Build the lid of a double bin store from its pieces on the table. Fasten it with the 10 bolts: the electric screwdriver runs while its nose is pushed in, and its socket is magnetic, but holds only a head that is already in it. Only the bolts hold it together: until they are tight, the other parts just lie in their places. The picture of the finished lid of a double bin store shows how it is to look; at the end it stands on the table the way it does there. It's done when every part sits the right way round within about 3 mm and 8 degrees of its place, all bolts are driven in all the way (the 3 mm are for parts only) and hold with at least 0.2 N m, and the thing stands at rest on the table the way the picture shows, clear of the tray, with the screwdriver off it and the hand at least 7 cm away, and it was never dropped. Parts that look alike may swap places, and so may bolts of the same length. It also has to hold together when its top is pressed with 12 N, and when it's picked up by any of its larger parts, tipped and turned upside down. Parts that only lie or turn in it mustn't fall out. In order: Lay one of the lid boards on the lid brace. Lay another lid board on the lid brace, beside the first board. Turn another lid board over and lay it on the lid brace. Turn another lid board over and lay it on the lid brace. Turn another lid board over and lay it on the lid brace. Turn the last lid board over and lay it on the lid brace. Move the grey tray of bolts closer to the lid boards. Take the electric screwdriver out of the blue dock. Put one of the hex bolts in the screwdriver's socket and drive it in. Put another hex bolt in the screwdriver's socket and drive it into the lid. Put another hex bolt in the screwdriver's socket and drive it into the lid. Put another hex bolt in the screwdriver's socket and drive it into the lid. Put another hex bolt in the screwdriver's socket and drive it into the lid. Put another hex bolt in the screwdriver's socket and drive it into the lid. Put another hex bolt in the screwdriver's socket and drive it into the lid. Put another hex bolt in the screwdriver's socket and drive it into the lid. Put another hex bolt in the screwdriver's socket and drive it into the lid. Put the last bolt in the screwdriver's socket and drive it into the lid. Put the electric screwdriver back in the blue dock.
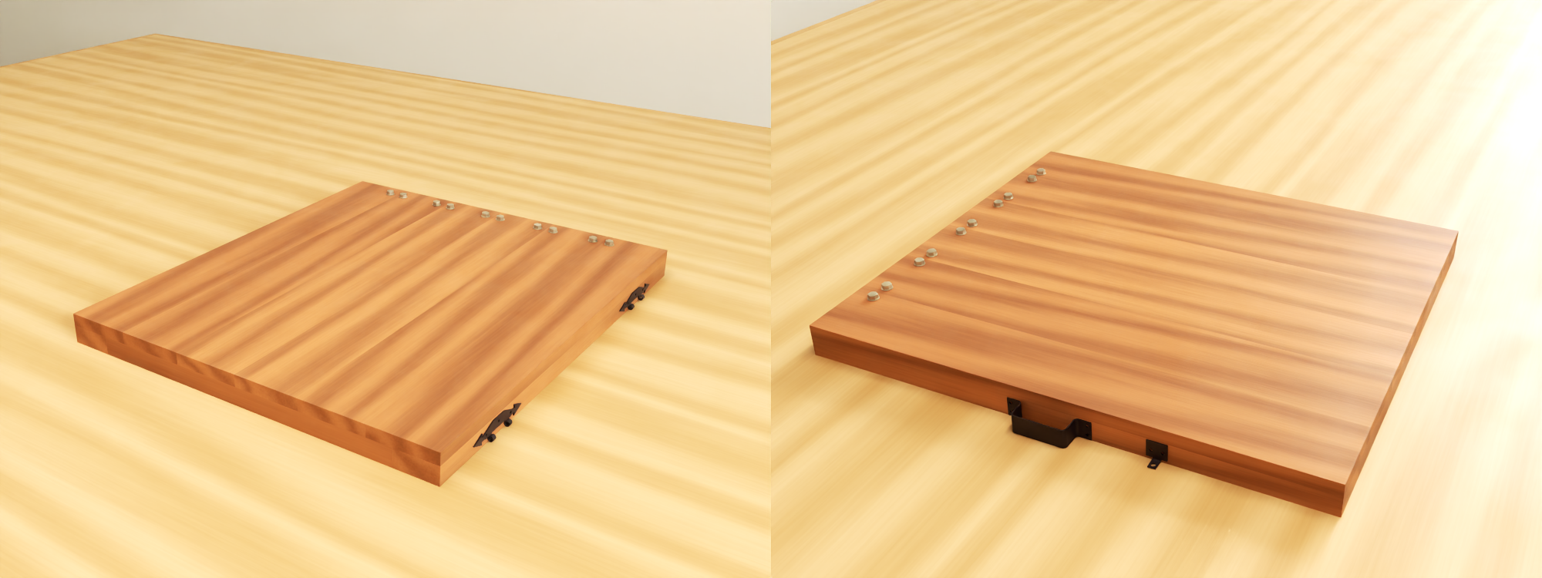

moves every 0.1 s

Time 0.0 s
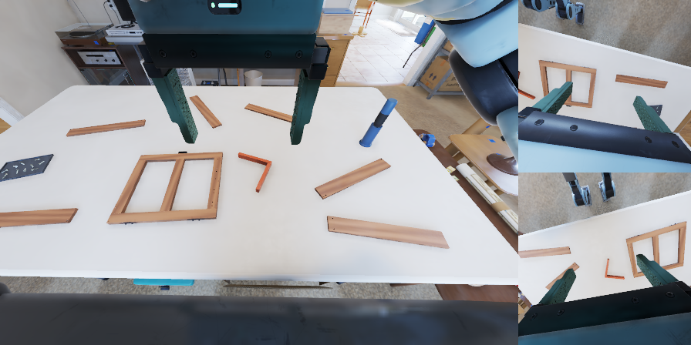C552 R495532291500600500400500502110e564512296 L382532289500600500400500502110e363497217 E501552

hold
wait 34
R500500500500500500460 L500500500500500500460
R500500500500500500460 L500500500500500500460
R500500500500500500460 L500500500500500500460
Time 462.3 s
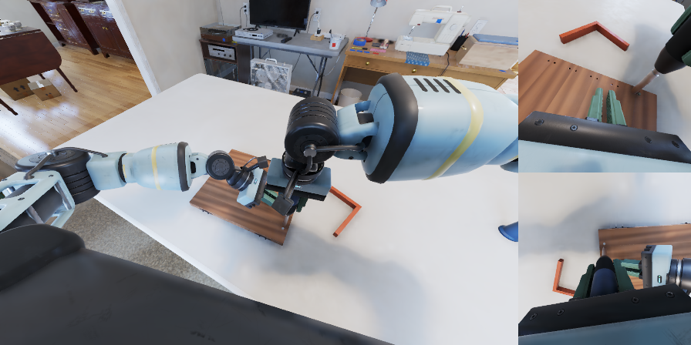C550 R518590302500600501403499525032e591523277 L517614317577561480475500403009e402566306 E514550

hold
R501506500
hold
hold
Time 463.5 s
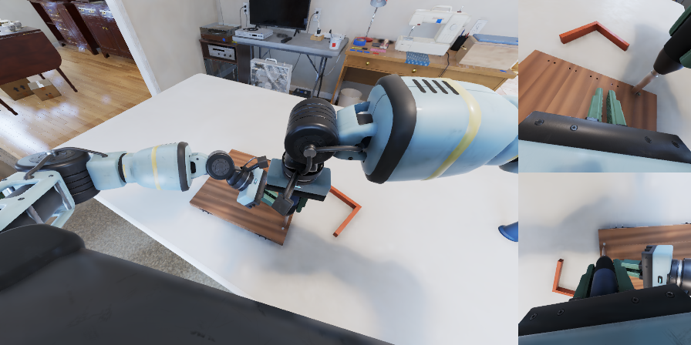C550 R518590302500600501403500525032e591523277 L517614317577561480475500403009e402565306 E514550

hold
hold
hold
hold
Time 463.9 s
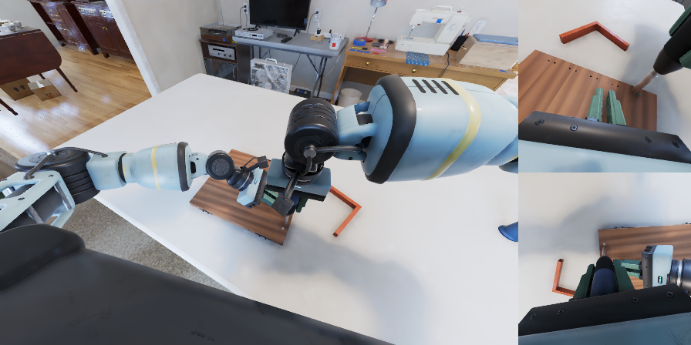C550 R518590302500600501403500524032e591523277 L517614317577561480475500403009e402565306 E514550

hold
hold
hold
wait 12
R501503500
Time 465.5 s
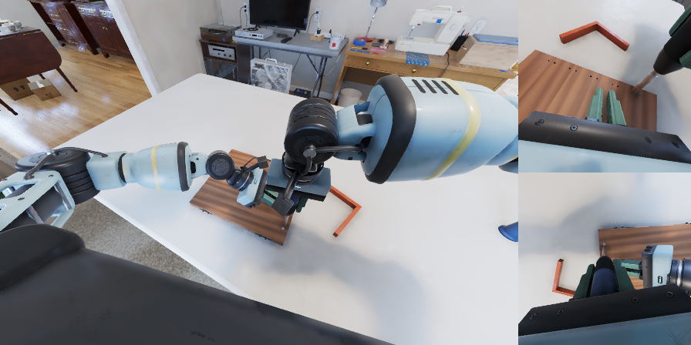C550 R518590302500600501403500525032e591523277 L517614317577561480475500403009e402565306 E514550

R501497500
R501491500
R501486499
R500480499 L498501500
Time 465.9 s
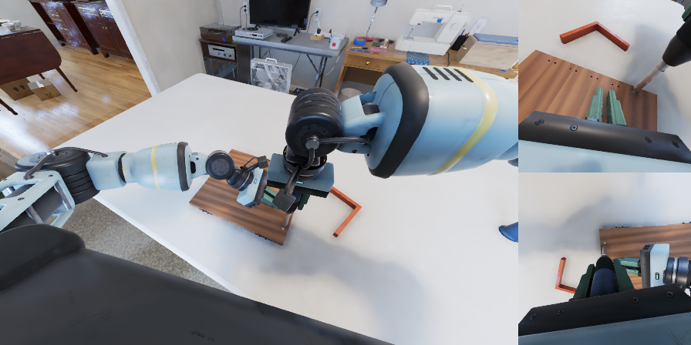C550 R518585302500600500403500525032e591522277 L517614317577561480475500403009e402565306 E514550

R499483500 L492497501
R500488500 L484492504
L473486510502501501500
R500497500 L465484514504502503500
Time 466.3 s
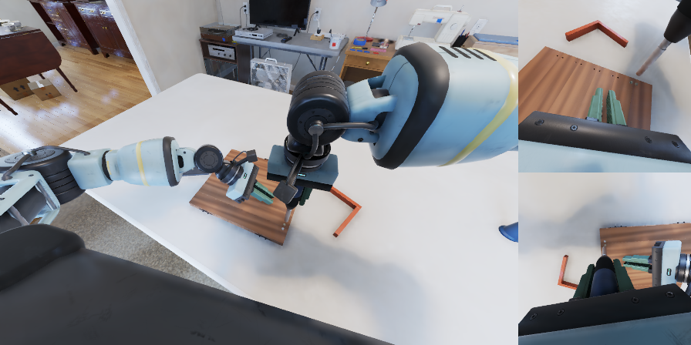C550 R518581302500600500403500525032e591519276 L508610320575563481474502403009e396563304 E514550

L458489519507504507500e478481493
L455496524509507510500
R500500500 L454500526511509513500
L454503527513511515500
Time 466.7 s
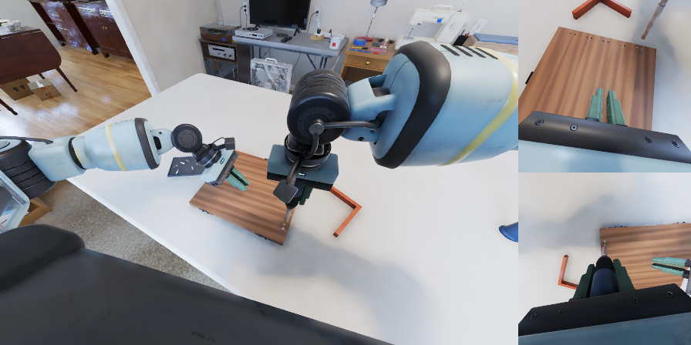C550 R518581302500600500403500525032e591519276 L488608331562577484462511408009e388556301 E514550

L455503528514512517500e496482501
L455503529513513518500
L454501529512514518500
L454501528511515519500
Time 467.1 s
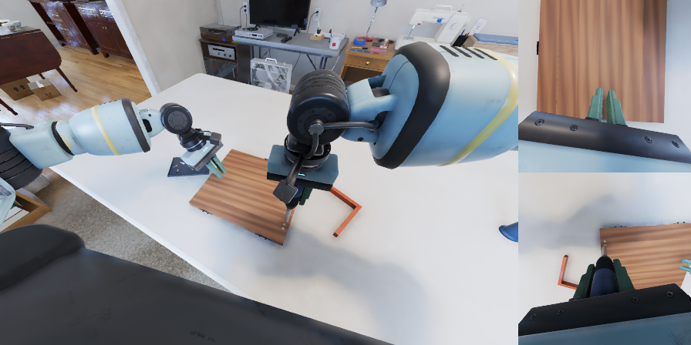C550 R518581302500600500403500525032e591519276 L468609343537592490441515421009e387549302 E514550

L453501527510515519500e502487503
L453501526509515518500
L454501527507513517500
L457501526505512515500
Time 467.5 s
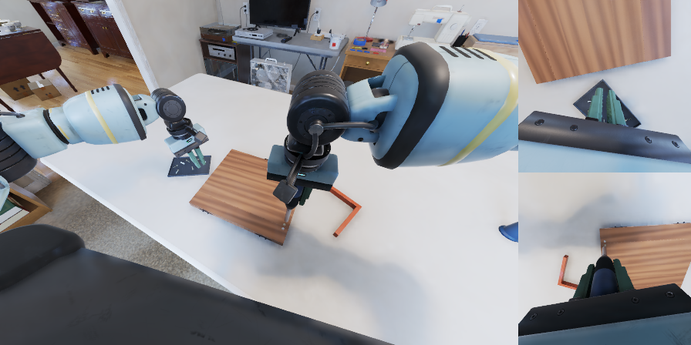C550 R518581302500600500403500525032e591519276 L447609355511599497423506437009e387545302 E514550

L462502522504510512500e502494501
L469503518503507509500
L482507511
L492512504
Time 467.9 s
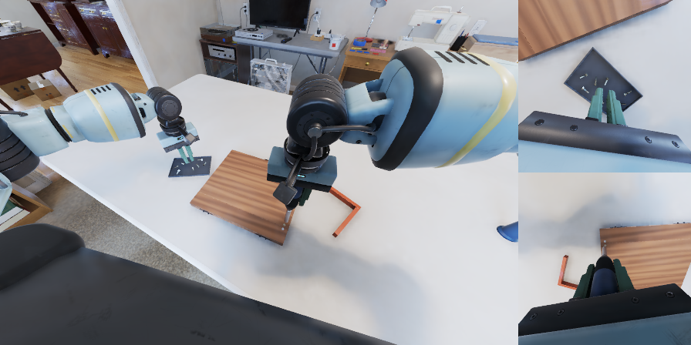C550 R518583302500600500403500525032e591520276 L436613362501600499417500444009e388545303 E514550

L498508501
L500503500
hold
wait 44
R500496501 L500502499
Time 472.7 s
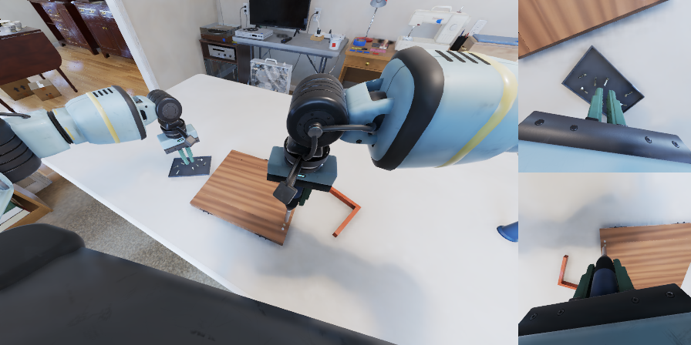C550 R518582302500600500403500525032e591520276 L436614362500600500417500444009e388546303 E514550

R502487502 L501508498
R507480506501500504500 L502514497500501500500
R517480514503500511500 L503515497
R525482521504500518500 L503513498
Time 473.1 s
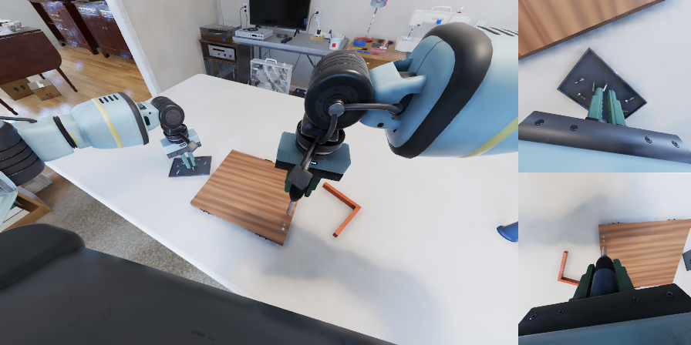C550 R522575305493600502404492525032e597519273 L437619361501600500417500444009e389548303 E514550

R527485525505500522500 L502510499
R526486525506500522500 L500506499
R524486523506500520500e533518476
R521488520504500516500 L499502500500500500491e500498501
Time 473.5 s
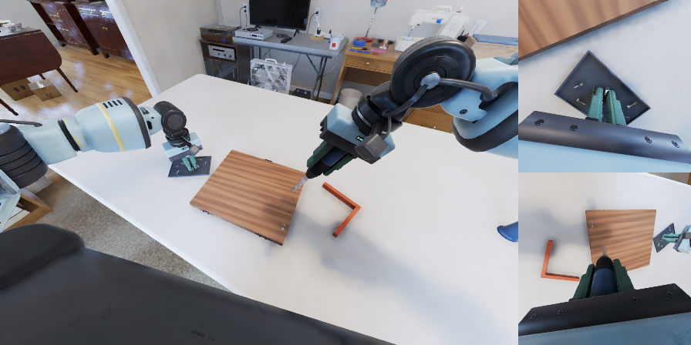C550 R533569316461591510411460523032e614527262 L437621361500600500417500444009e388549303 E514550

R516492514502500510500
R510494510502500506500
hold
hold
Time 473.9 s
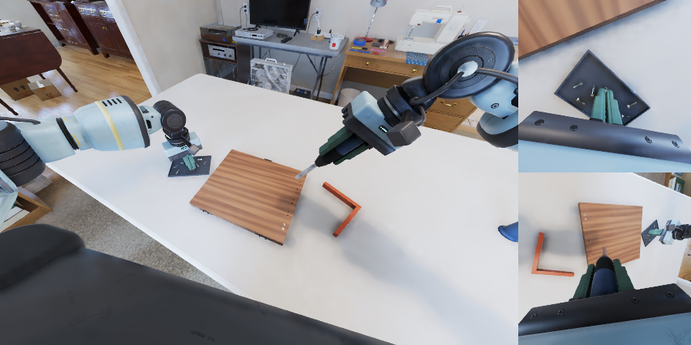C550 R538566320451586513416450521032e618530259 L437621361500600500417500444001e389548303 E514550

hold
hold
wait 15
L500499499
L501490498
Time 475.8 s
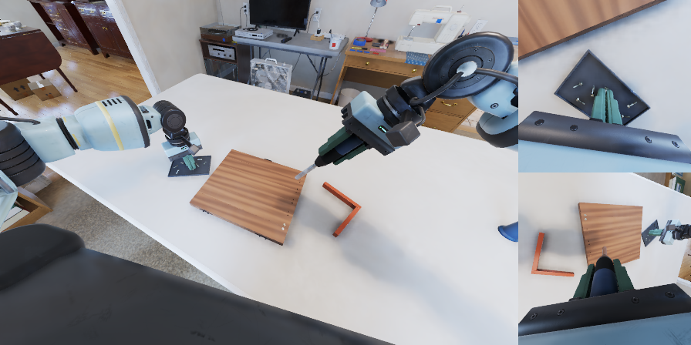C550 R538566320452587513416450521032e618530259 L437621361500600500417500444001e389548303 E514550

L508481496500499499500
L524479490499496496500
L538483484497493492500
L547489481496491488500e505500504
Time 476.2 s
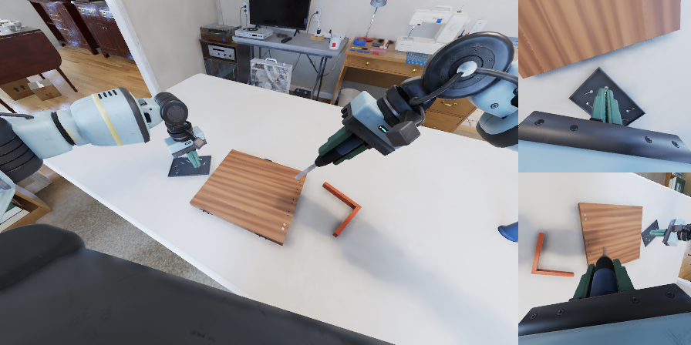C550 R538566320452587513416450521032e618530259 L447613357507600498420504440001e389546304 E514550

L550492480495489486500
L551491479493487484500
L552489478492486483500
L551490478491486483500e506506502
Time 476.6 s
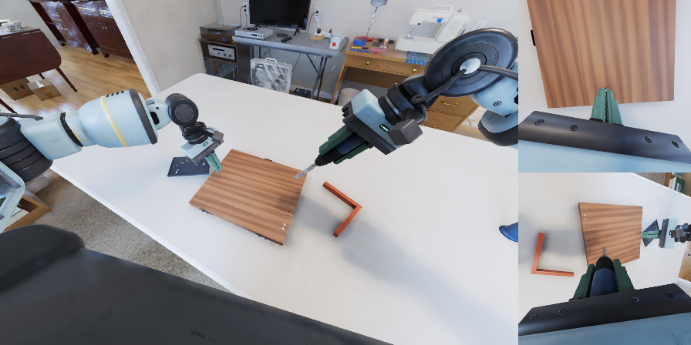C550 R538565320452587513416450521032e618530258 L469608347530595492436514425001e391547305 E514550

L551490478489486482500
L552490478488487482500
L551491478488487483500
L550489479488488484500e510511504
